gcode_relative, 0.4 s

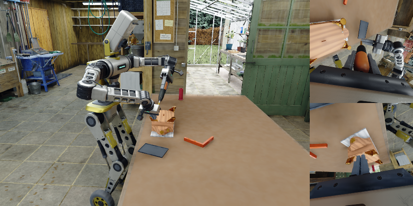R 422 -189 148, 3 64 -77, -100 5 0, 2. L 432 -50 287, -3 -67 -75, -9 -74 67, 34. Base. Camera 850 -1301 646, -34 88 -32, 93 36 0

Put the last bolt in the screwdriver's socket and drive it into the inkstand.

T1 G91 G1 X0.2 Y5.4 Z6.5 A0.0 B0.0 C0.0 S0.0
T2 G91 G1 X0.0 Y0.0 Z0.0 A0.0 B0.0 C0.0 S23.7
